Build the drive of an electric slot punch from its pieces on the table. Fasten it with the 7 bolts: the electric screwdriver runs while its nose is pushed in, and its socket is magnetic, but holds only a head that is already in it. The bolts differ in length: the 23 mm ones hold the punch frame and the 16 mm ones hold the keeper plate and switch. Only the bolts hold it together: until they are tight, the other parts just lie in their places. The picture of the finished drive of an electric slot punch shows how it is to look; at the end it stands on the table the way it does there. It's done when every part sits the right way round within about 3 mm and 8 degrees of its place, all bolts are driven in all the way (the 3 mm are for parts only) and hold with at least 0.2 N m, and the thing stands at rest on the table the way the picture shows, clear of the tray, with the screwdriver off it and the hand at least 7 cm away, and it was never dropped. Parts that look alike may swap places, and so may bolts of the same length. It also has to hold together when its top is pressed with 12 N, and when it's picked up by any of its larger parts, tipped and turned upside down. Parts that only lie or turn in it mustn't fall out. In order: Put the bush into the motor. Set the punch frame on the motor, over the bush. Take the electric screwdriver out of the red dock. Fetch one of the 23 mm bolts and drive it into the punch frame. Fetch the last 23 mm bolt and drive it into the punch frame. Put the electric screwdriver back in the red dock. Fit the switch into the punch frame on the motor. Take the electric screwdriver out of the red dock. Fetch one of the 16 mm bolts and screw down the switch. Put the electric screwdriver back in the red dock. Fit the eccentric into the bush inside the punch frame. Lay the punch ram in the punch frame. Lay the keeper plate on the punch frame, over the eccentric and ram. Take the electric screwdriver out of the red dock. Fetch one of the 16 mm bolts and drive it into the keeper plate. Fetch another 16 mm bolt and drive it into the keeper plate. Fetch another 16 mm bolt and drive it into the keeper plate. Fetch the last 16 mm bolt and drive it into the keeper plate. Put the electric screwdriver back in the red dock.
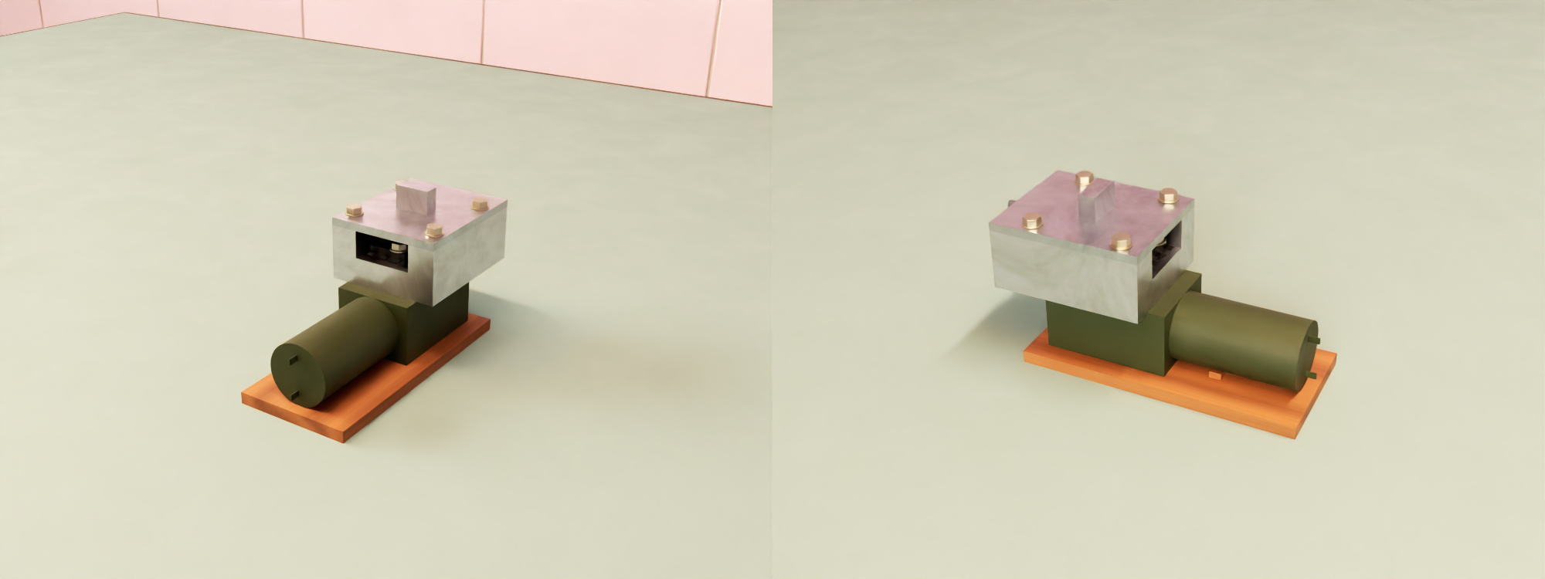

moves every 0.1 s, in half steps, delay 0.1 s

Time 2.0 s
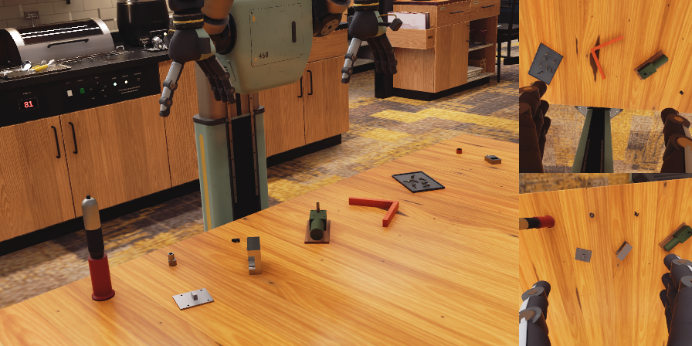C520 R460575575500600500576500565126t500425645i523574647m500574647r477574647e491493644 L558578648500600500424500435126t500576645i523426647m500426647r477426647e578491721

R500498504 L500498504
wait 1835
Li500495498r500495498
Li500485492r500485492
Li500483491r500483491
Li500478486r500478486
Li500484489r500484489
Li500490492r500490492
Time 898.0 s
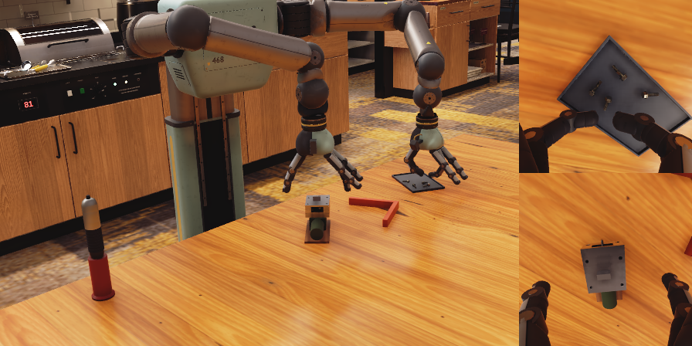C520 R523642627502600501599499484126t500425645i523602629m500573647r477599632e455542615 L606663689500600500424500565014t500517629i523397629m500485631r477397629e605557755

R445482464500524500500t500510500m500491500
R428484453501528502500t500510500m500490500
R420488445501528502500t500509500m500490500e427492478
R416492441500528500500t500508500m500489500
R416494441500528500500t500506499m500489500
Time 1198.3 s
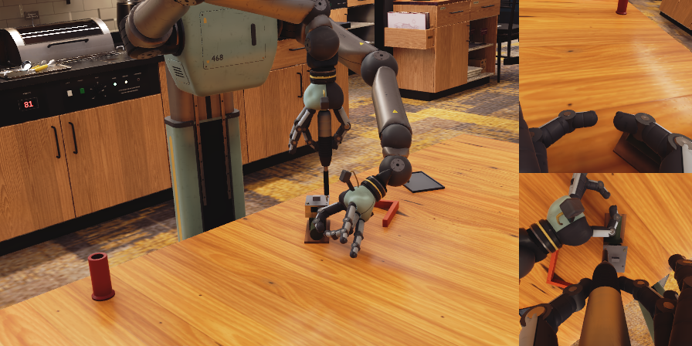C520 R529614621500600501400500500025t500478644i523578645m500520646r477577645e458518623 L523659594420548463457498590016t500518629i523400631m500484630r477398629e573585692

R496502502
R498504501
hold
hold
hold
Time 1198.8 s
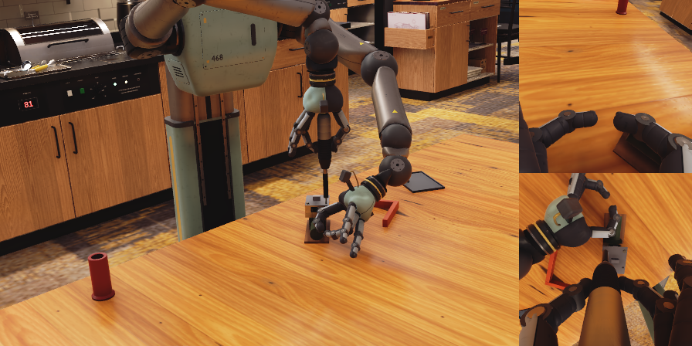C520 R529616620500600501400500500025t500478644i523578645m500520646r477577645e458519623 L523659594420548463457498590016t500518629i523400631m500484630r477398629e573585692

hold
hold
hold
Lt500503502
R498498501
hold
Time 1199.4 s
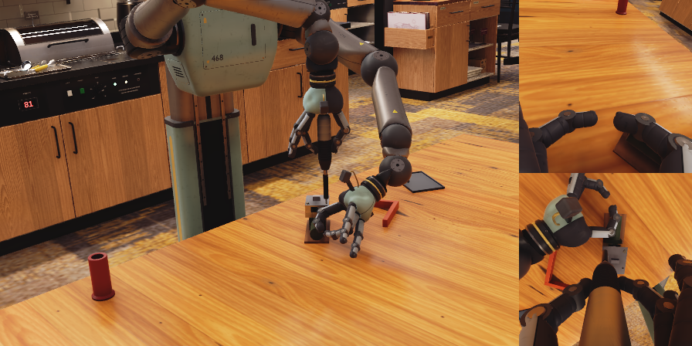C520 R529616620500600501400500500025t500478644i523578645m500520646r477577645e458519623 L523659594420548463457498590016t500518629i523400631m500484630r477398629e573585692

hold
hold
hold
hold
hold
hold
hold
hold
hold
hold
hold
hold
hold
hold
Lt500502502
hold
hold
hold
hold
hold
hold
hold
Lt500502501
hold
hold
hold
hold
hold
hold
hold
hold
hold
hold
hold
Lt500502502
hold
hold
hold
hold
hold
hold
hold
hold
hold
hold
hold
hold
hold
hold
hold
hold
hold
hold
hold
hold
hold
hold
hold
hold
hold
Lt500502501
hold
hold
hold
hold
hold
hold
hold
hold
hold
hold
hold
hold
hold
hold
hold
Lt500503502
hold
hold
hold
hold
Lt500502502
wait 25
R498498501
R498504501
R498510501
R498510501
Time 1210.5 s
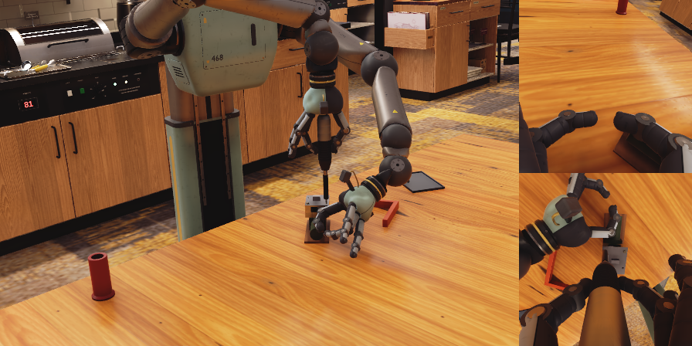C520 R529617621500600501400500500025t500478644i523578645m500520646r477577645e458519623 L523659594420548463457498590016t500518629i523400631m500484630r477398629e573585692

R496510502
R496512502 Lt500502501
R496514502
hold
R496512502
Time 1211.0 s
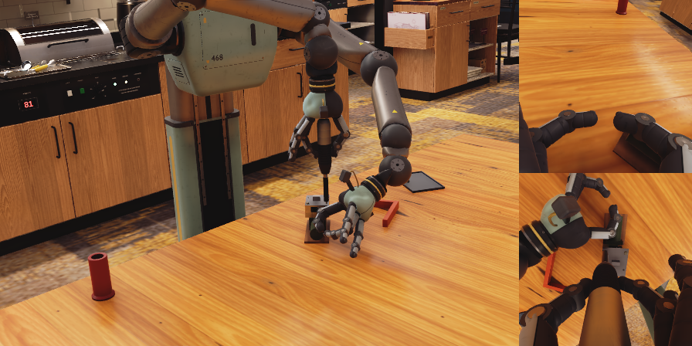C520 R528619621500600501400500500025t500478644i523578645m500520646r477577645e458521622 L523659594420548463457498590016t500517629i523400631m500484630r477398629e572585692

R496512502
R495514503
hold
R496514502 Lt500503502
hold
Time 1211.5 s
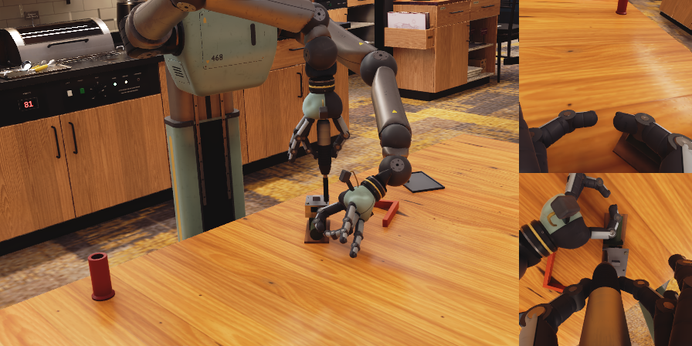C520 R528619621500600500400500500025t500478644i523578645m500520646r477577645e458521622 L523659594420548463457498590015t500517629i523400631m500484630r477398629e572585692

R496516502m500459477
hold
hold
hold
hold
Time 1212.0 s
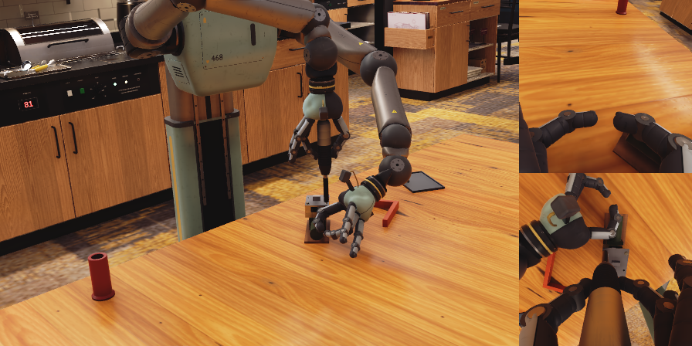C520 R528620621500600500400500500025t500478644i523578645m500520646r477577645e458521622 L523659594420548463457498590016t500517629i523400631m500484630r477398629e572585692

hold
R496516502
hold
hold
hold
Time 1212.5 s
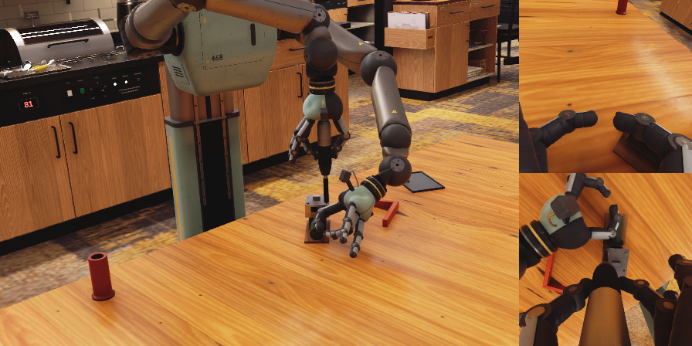C520 R529620621500600500400500500025t500478644i523578645m500520646r477577645e458521622 L523659594420548463457498590016t500517629i523400631m500484630r477398629e572585692

Lt500504502
hold
hold
R495516503
hold
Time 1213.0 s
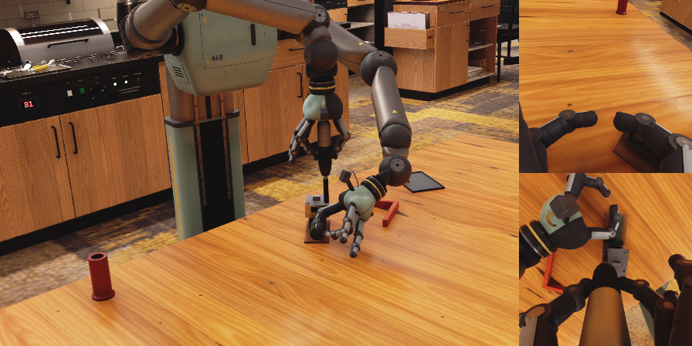C520 R529620621500600500400500500025t500478644i523578645m500520646r477577645e458522622 L523659594420548463457498590016t500518629i523400631m500484630r477398629e572585692

hold
hold
hold
Lt500503503
Re500562478
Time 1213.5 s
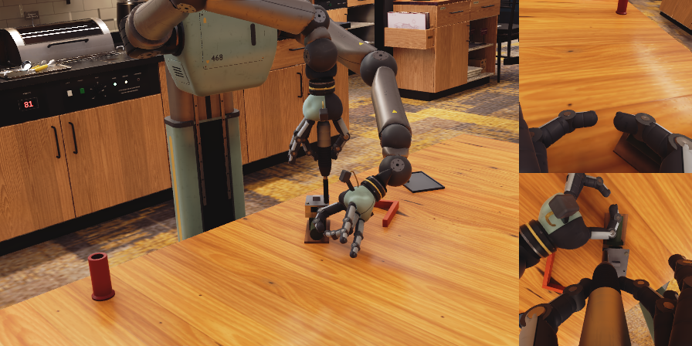C520 R528620621500600500400500500025t500478644i523578645m500520646r477577645e458522622 L523659594420548463457498590016t500518629i523400631m500484630r477398629e572585692

R496514502 Le501502502
hold
R496516502t500527487
hold
Lt500504502
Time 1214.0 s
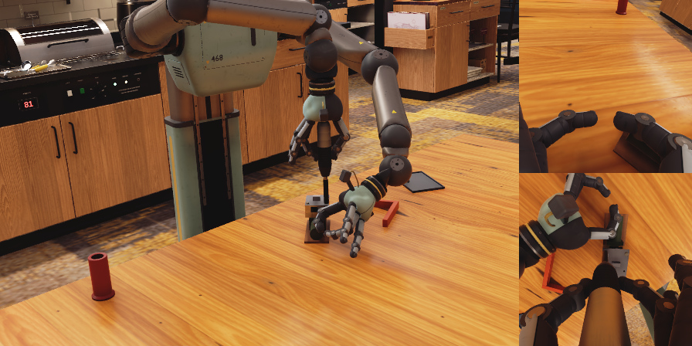C520 R528621621500600500400500500025t500478644i523578645m500520646r477577645e457528619 L523659594420548463457498590016t500518630i523400631m500484630r477398629e573584692

hold
Lt500504501
Rt500527488
R495516503
hold
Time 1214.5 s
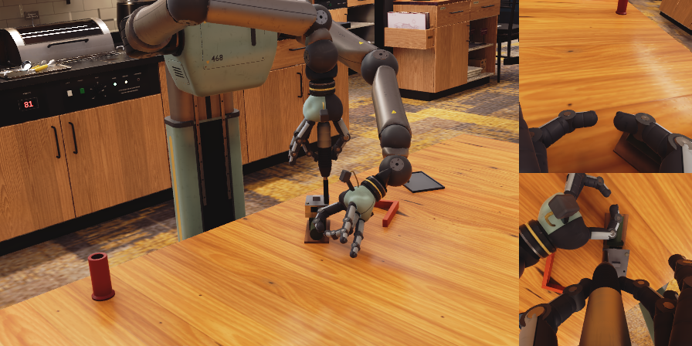C520 R529621621500600501400500499025t500478644i523578645m500520646r477577645e457528619 L523659594420548463457498590016t500518629i523400631m500484630r477398629e573584692

hold
hold
hold
hold
hold
Lt500503502
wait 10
Lt500503503
hold
hold
hold
hold
hold
hold
hold
Lt500504501
hold
hold
hold
hold
Lt500503502
hold
hold
hold
hold
hold
R496512502
R498502501e507496505
R498492501
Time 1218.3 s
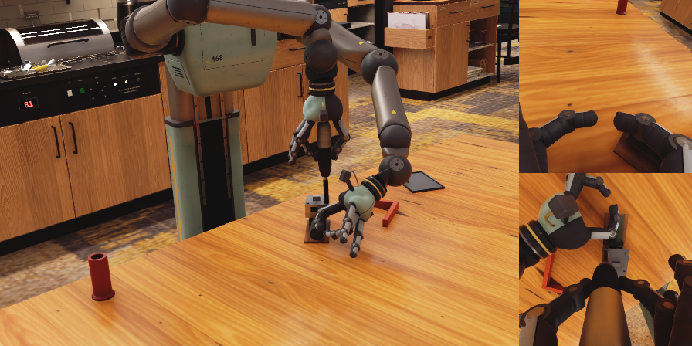C520 R529621621500600500400500500025t500478644i523578645m500520646r477577645e457528619 L523659594420548463457498590016t500518629i523400631m500484630r477398629e573584692

R498492501e506484508
R498490501e504478509
R496474502e502468513
R496460502e499462516 L498508505t500506502m500497500
R499458503 L497496504496498500500t500510502m500493500
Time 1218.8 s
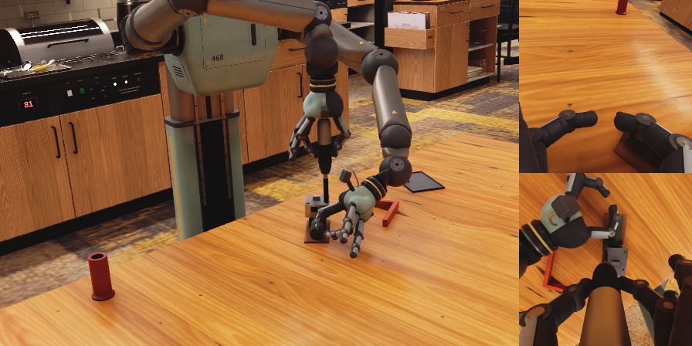C520 R529618620500600501400500500025t500478644i523578645m500520646r477577645e457522621 L523659594420548463457498590016t500518629i523400631m500484630r477398629e573584692

R499468503502500499500 L496488500494498501500t500513502m500493500
R499480503505500496500 L496486500t500512501
R498486505509500491500 L498484501t500504499m500497500
R498486510515500481500 L499476503t500498499
R501482515523500473500 L502474504497502499500t500503499i500498498m500503500
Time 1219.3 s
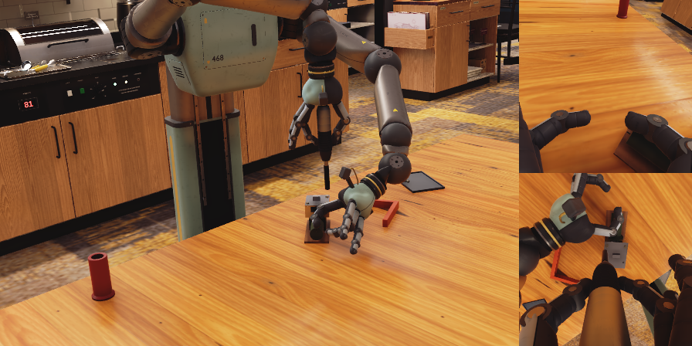C520 R529610621503600504400503500025t500478644i523578645m500520646r477577645e454518621 L523657594420546461456500590036t500530630i523400631m500477631r477398629e575583694

R501478515527500469500 L507482505493504495500t500501499m500505500
R503476516529500468500 L520490510487510486500t500497500m500505500
R503478516525500470500 L543490519475520476500t500492500m500505500
R503482514521500474500 L561486526464530466500t500489500m500505500
R501486511514500482500 L576484532458538458500t500494500m500501500
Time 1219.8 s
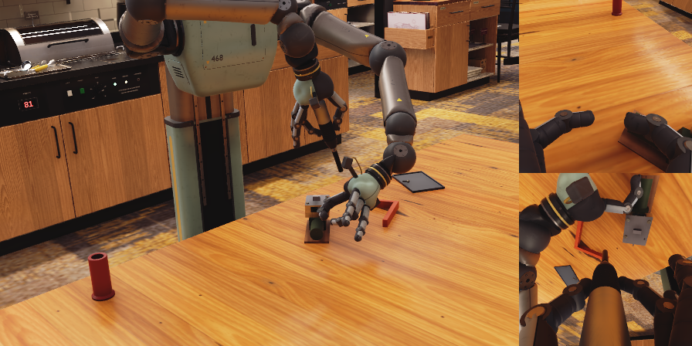C520 R531605625529592527405530504025t500478644i523578645m500520646r477577645e434526611 L528653596422550462465515592028t500527629i523400632m500481631r477398629e580578696

R501490506509500491500 L582482536456542455500t500495498i500499499m500509496r500502502
L584482535457546457500t500491494i500501501m500518489r500505504
L583484533459548457500t500485491i500504503m500525483r500506505
R499498503499500498500 L581486534461550457500t500486493i500506504m500517490r500506505
L576490541461552457500t500502504i500495495m500486509r500496496
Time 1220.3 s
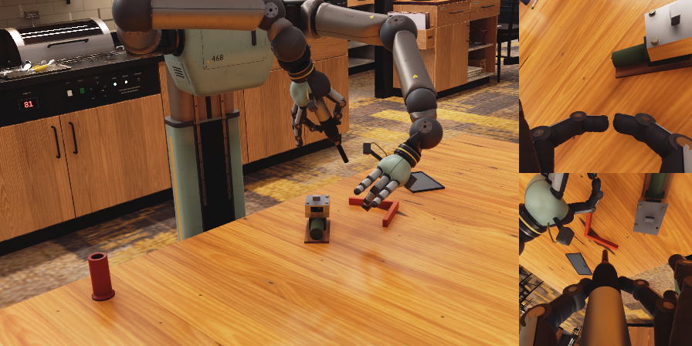C520 R531603627537587534407537506025t500478644i523578645m500520646r477577645e429530609 L551649605432566468516556581000t500515625i523403634m500499621r477402633e587561699

L560494551465554459500r500494495e512466516
L548498563467556460500m500487507e520478528
L538502575468560462500e525478537
Re505496502 L529506582471560463500e525482543
L527506587473562462500e526486550
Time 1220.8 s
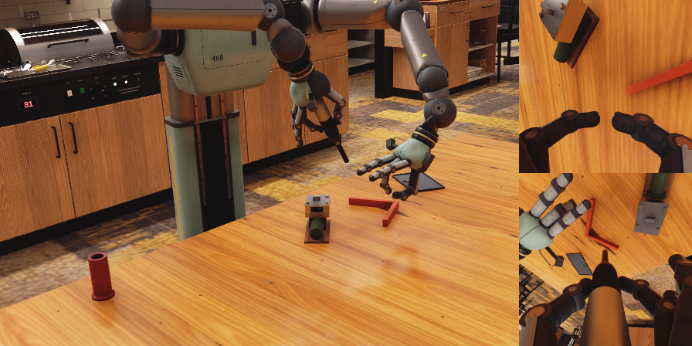C520 R531604627538586534408538506025t500478644i523578645m500520646r477577645e428531609 L567649620445580475571560535012t500516628i523398629m500486630r477397629e593550707

L527504587475564463500e524490550
L528510589479566466500e521498548
L528506584479568466500e518494547
L526508585482568468500e517496545
L524510586485570469500e514498547
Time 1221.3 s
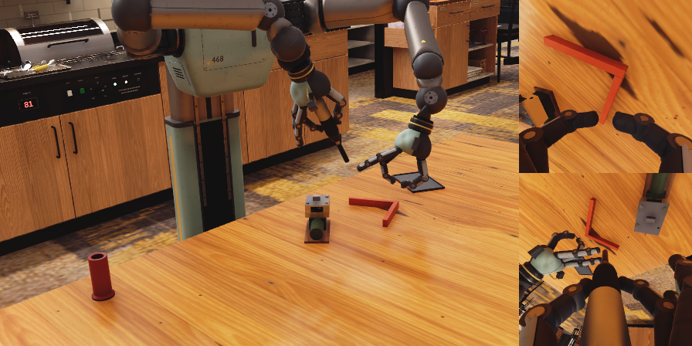C520 R532603627537586534408538506025t500478644i523578645m500520646r477577645e428530609 L576651644462591483590532471014t500517629i523398629m500485630r477397629e600547724

L525508588488572470500e513500549
L525506588491570471500e512506552
Rm500459476 L527504587493570472500
L525508592496572473500e508506549
Re507500501 L525506588498574477500
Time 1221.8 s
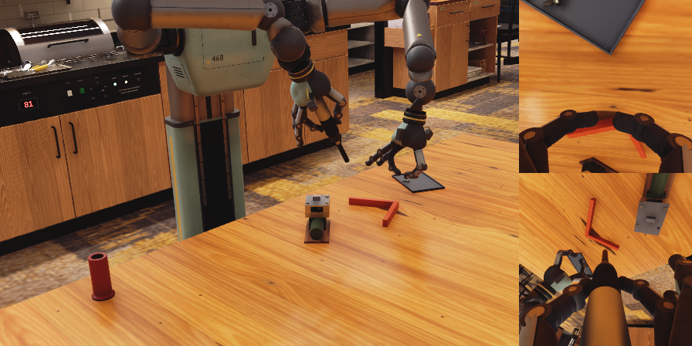C520 R532603627537586534408538506025t500478644i523578645m500520646r477577645e428530609 L584654669480598492556504417014t500517629i523398629m500485630r477397629e604546739

L525510583500572478500
L522514578503568479500e501516544
R497492499 L520512564505558482500e500520538
Re506498499 L514522547505542487500
L508522525503526492500e502510504
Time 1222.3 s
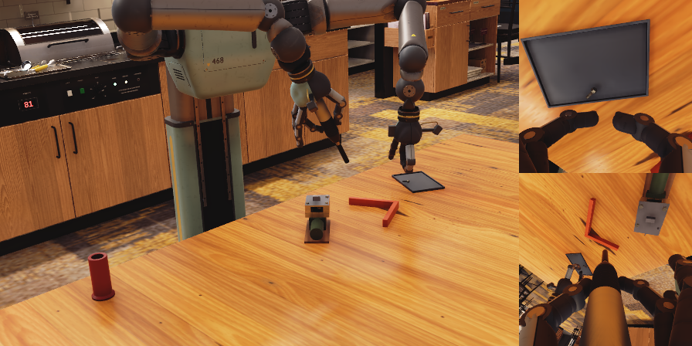C520 R531604627537586534408538506025t500478644i523578645m500520646r477577645e428531609 L592658691497600499495499400014t500517629i523398629m500485630r477397629e605550755

L502518513
L497512508502502499500
L497502499
hold
hold
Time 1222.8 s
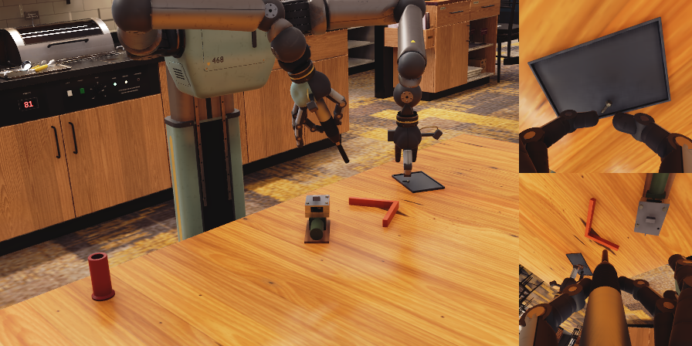C520 R532604627537586534408538506025t500478644i523578645m500520646r477577645e428530609 L593662694501600501483501401014t500517629i523398629m500485630r477397629e605552755

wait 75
L496498502
L496500502
L495506503498496501500e499514503
Re505500502 L495516503498492501500
L495520504498492501500e500520500
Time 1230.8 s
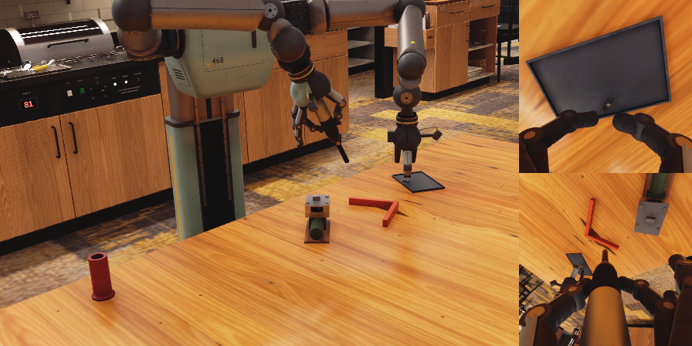C520 R532604627537586534408538506025t500478644i523578645m500520646r477577645e428531609 L593663694500600500484500401014t500517629i523398629m500485630r477397629e605553756

Re506494499 L496520502497494499500
L497518504e500516496
Re506494499 L497508499499498498500
L495506504500498500500e499510498
hold
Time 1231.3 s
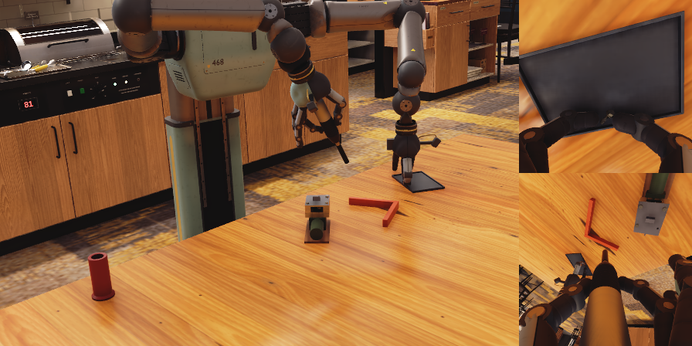C520 R531604627537587534407537506025t500478644i523578645m500520646r477577645e428531609 L593668695500600500489500401013t500516628i523398629m500486630r477397629e605556755

hold
Lt500497501m500502501
Lt500495501m500504501
hold
Lt500496500m500504500
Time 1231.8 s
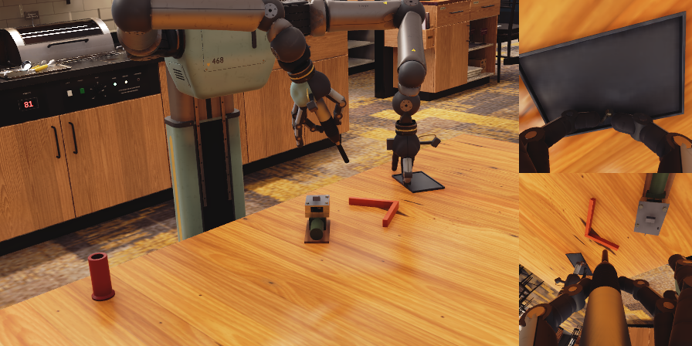C520 R531604627537586534408538506025t500478644i523578645m500520646r477577645e428531609 L593668694500600499490499401009t500514629i523398629m500487630r477397629e605557756

Lt500497500m500504500
Lt500497500m500504500
Lt500497501m500504501
Lt500497501m500504501
Lt500500499i500500501m500501499r500501501
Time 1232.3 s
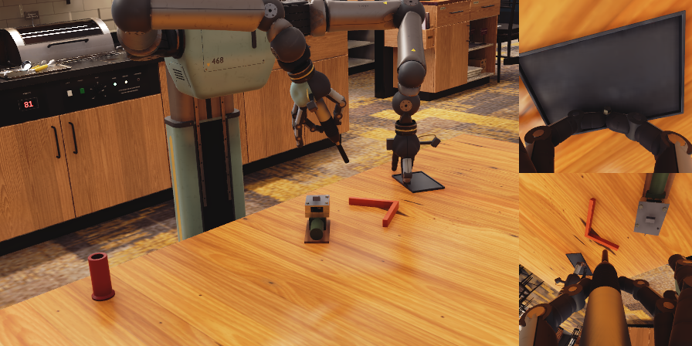C520 R531604627537586534408538506025t500478644i523578645m500520646r477577645e428531609 L592668694500600499490499401000t500510629i523398629m500493630r477397629e605557756

L498500501t500499498i500503503m500504497r500506505
L498496501i500506505
L498488501t500497499i500506505m500505498r500506505
L497480499i500506505m500504498r500506505
L497478499i500506505r500506505
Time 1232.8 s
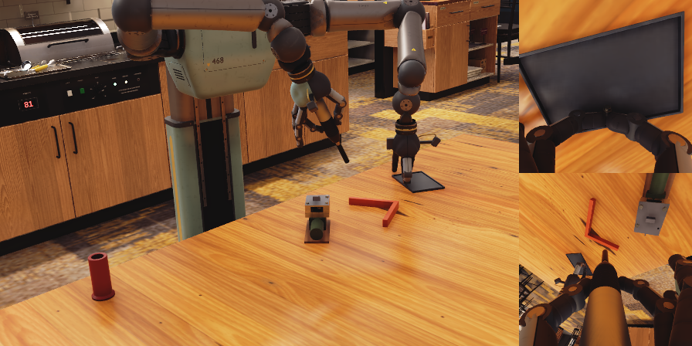C520 R532604627537586534408538506025t500478644i523578645m500520646r477577645e428531609 L593668695500600499490499401000t500510628i523402633m500494630r477403634e605556756

L496482502i500507505r500507505
L497488504i500506504r500504503
Lr500501501
Li500504503r500501500
Li500504502r500499500
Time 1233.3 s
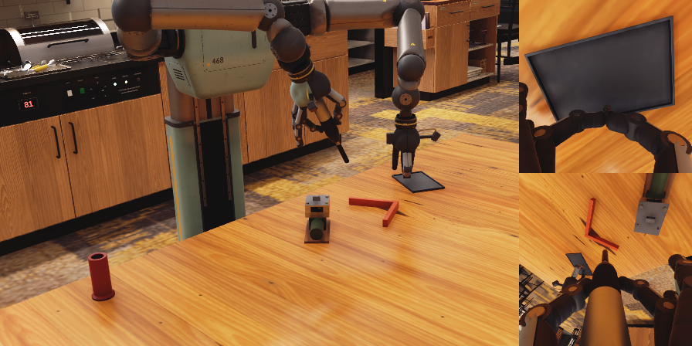C520 R532604627537586534408538506025t500478644i523578645m500520646r477577645e428531609 L592664695500600499490499401000t500509629i523411639m500494630r477409639e605555758

Li500502501
hold
Li500502501r500501500
Lr500503502
Lr500504502
Li500502501r500504502
hold
